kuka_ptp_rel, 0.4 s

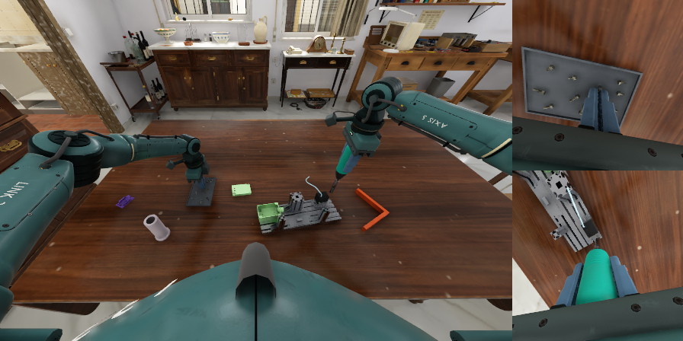R joints 82 51 -78 93 -94 96 -44, 496 -276 214, 0 0 -100, 100 -9 0, 37. L joints 83 23 -121 53 106 -60 -63, 580 228 15, 0 0 -100, 100 0 0, 3. Torso joints 400. Base. Head 0 45. Camera 111 0 570, 71 0 -71, 0 -100 0

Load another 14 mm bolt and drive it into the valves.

R: PTP_REL {A1 0.01, A2 0.04, A3 0.00, A4 0.08, A5 0.01, A6 0.00, A7 0.04}
R: GRIP(0.4)
L: PTP_REL {A1 0.49, A2 0.33, A3 0.01, A4 0.72, A5 -0.11, A6 -0.21, A7 0.33}
L: GRIP(0.1)
